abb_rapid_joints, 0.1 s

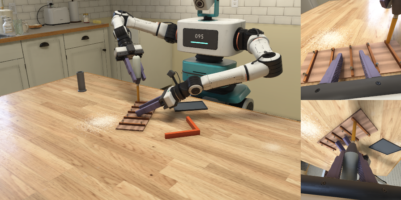R joints 118 52 -117 107 -54 39 151, 511 -88 895, 27 66 -70, -93 38 0, 35. L joints 81 38 -98 91 -71 16 -30, 591 -12 784, 41 -78 -47, -89 -46 0, 48. Torso joints 199. Base. Camera 1455 799 1275, -71 -62 -35, -65 76 -3
T_ROB_R: MoveAbsJ [118.4,51.7,-116.9,106.8,-54.4,39.1,151.4], vmax, fine, tool0;
T_ROB_R: g_MoveTo 35.4;
T_ROB_L: MoveAbsJ [80.6,37.9,-98.3,90.9,-71.1,16.4,-29.5], vmax, fine, tool0;
T_ROB_L: g_MoveTo 48.2;
Set_torso [199.5];
Set_base [0.0,0.0,0.0];

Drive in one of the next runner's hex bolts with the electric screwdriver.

T_ROB_R: MoveAbsJ [117.8,51.5,-117.1,106.6,-54.4,38.9,151.1], vmax, fine, tool0;
T_ROB_R: g_MoveTo 0.0;
T_ROB_L: MoveAbsJ [80.7,37.2,-99.4,90.1,-71.6,17.1,-29.1], vmax, fine, tool0;
